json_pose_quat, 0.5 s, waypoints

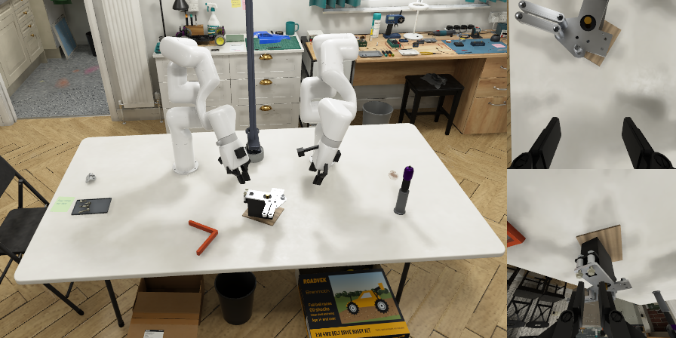R 384 -63 926, 36 33 -87, -67 74 1, 19. L 431 217 955, 0 -29 -96, -100 0 0, 79. Camera 1768 -91 1938, -82 4 -58, 6 100 -2
{"right": {"position": [0.384, -0.063, 0.926], "rotation": [0.236, -0.346, 0.903, 0.093], "gripper": 0.019}, "left": {"position": [0.431, 0.217, 0.955], "rotation": [0.105, 0.700, -0.699, 0.106], "gripper": 0.079}}

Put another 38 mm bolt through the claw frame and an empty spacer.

{"right": {"position": [0.388, -0.091, 0.937], "rotation": [0.145, -0.390, 0.907, 0.064]}}
